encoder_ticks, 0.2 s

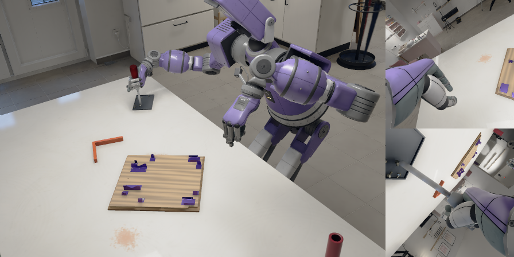R joints 10 47 45 87 -61 63 14, 459 -540 141, 98 -17 -12, 15 97 -21, 0, tips 35 64 102, 20 39 66, 6 39 65, -10 36 59. L joints 153 78 -94 120 79 -89 55, 471 331 319, 0 0 -100, -97 -25 0, 5, tips 15 -32 124, 15 -62 125, 7 -44 74, -10 -41 66. Torso joints 357. Base. Camera 1052 1084 983, -43 -72 -55, -84 54 -6
2160,2583,2558,3038,1349,2769,2207,0,35,64,102,20,39,66,6,39,65,-10,36,59,3790,2935,981,3418,2943,1031,2674,5,15,-32,124,15,-62,125,7,-44,74,-10,-41,66,357,0,0,2048

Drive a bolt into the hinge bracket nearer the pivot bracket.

2203,2571,2569,2954,1421,2860,2134,0,34,64,102,21,45,58,6,47,59,-10,44,54,3790,2935,981,3418,2943,1031,2673,5,15,-32,124,15,-62,125,7,-44,74,-10,-41,66,357,0,0,2048
